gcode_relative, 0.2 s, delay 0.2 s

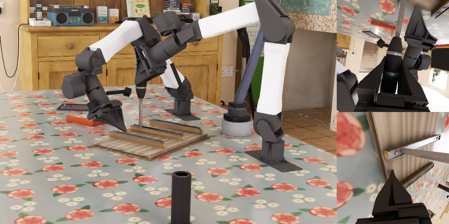R 375 -62 29, -31 50 -81, -46 66 59, 0. L 321 -56 181, 45 -73 -52, 85 52 0, 34. Camera 938 1542 473, -40 -89 -22, -92 40 2

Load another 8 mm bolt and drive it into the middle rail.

T1 G91 G1 X0.0 Y0.0 Z0.0 A0.0 B0.0 C0.0 S0.3
T2 G91 G1 X0.0 Y0.0 Z-0.5 A0.0 B0.0 C0.0 S24.1
